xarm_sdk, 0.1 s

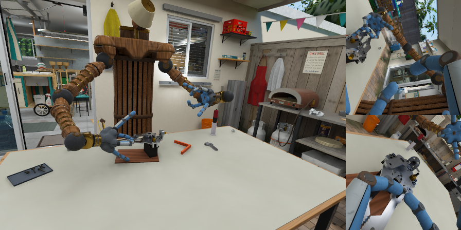R 656 -100 139, -40 89 -20, 91 41 0, 10, tips 0 -15 163, 146 0 158, 0 15 163, -124 0 174. L 578 261 353, -4 -100 -6, 50 -7 86, 39, tips 0 30 163, 146 0 158, 0 -29 163, -144 0 159. Base. Camera 1548 -197 540, -90 33 -27, 33 94 7
right.set_servo_cartesian([655.7, -100.2, 138.9, 179.9, -78.7, 114.3])
right.set_gripper_position(44)
right.move_thumb(0.0, -14.7, 162.6)
right.move_index(145.7, 0.1, 157.6)
right.move_middle(-0.1, 14.9, 163.1)
right.move_ring(-124.3, -0.3, 173.6)
left.set_servo_cartesian([578.4, 261.0, 353.1, 93.9, 30.4, -0.3])
left.set_gripper_position(172)
left.move_thumb(0.0, 29.7, 162.6)
left.move_index(145.6, 0.0, 157.9)
left.move_middle(-0.2, -29.4, 163.3)
left.move_ring(-144.3, 0.0, 159.2)
base.move(0.0, 0.0, 0.0)

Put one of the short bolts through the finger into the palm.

right.set_servo_cartesian([658.4, -107.4, 143.1, 180.8, -77.8, 113.2])
right.set_gripper_position(94)
right.move_thumb(0.0, -20.5, 162.6)
right.move_index(144.7, 0.1, 158.1)
right.move_middle(-0.1, 20.7, 163.1)
right.move_ring(-164.1, 0.7, 136.9)
left.set_servo_cartesian([579.5, 260.5, 352.9, 93.9, 30.5, -0.2])
left.set_gripper_position(173)
left.move_thumb(0.0, 29.3, 162.6)
left.move_index(145.2, 0.0, 158.2)
left.move_middle(-0.2, -29.5, 163.2)
left.move_ring(-146.1, 0.0, 157.4)
base.move(0.0, -0.1, 0.0)
